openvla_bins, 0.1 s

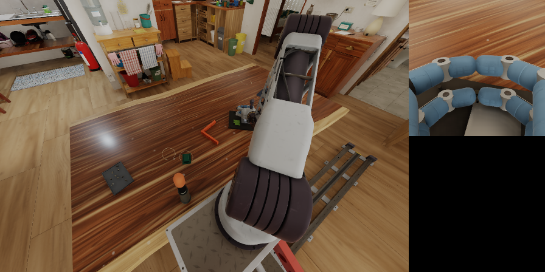R 259 -184 924, -11 -45 89, 99 -6 9, 0, tips 18 -7 130, 18 6 130, -18 8 130, -18 -9 130. Base. Head -34 50. Camera 1398, 0 -64 -77

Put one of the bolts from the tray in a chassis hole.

128 129 129 128 128 128 0 128 128 128 128 128 128 128 128 128 128 128 128 128 128 128 128 128
